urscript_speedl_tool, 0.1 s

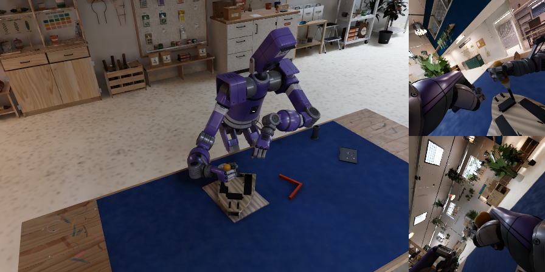R 120 874 1065, 96 -11 26, 25 -9 -96, 0, tips 36 63 103, 19 35 71, 6 34 70, -9 31 66. L 207 882 1122, -26 91 -32, 26 38 89, 0, tips 35 -65 102, 21 -42 64, 5 -40 64, -10 -38 58. Base. Camera 1104, -3 54 84, 100 5 0

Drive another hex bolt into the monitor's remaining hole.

speedl(in_tool([0.000, 0.000, 0.000, 0.00, 0.00, 0.00]), a=5) # right
rq_move(255) # right
set_thumb([0.000, 0.000, 0.000]) # right
set_index([0.000, 0.000, 0.000]) # right
set_middle([0.000, 0.000, 0.000]) # right
set_ring([0.000, 0.000, 0.000]) # right
speedl(in_tool([0.000, 0.000, 0.000, 0.00, 0.00, 0.00]), a=5) # left
rq_move(255) # left
set_thumb([0.000, 0.000, 0.000]) # left
set_index([0.000, 0.000, 0.000]) # left
set_middle([0.000, 0.000, 0.000]) # left
set_ring([0.000, 0.000, 0.000]) # left
set_base([0.000, 0.000, 0.00])
